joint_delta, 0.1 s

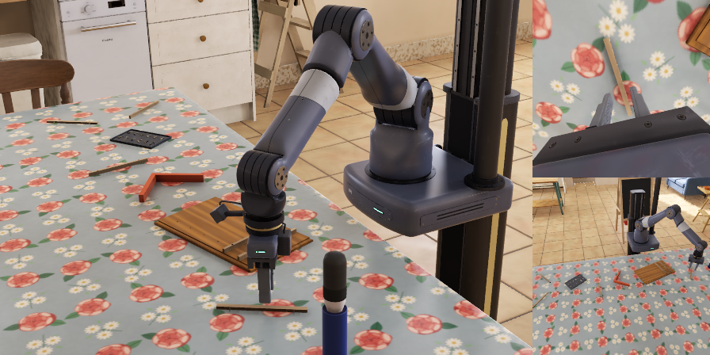R joints -32 58 57 0 64 64, 558 307 43, 0 0 -100, -54 -84 0, 34. Torso joints 430. Base. Camera 1059 1388 773, -39 -83 -40, -90 44 -3

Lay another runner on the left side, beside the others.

R502505498500498498496
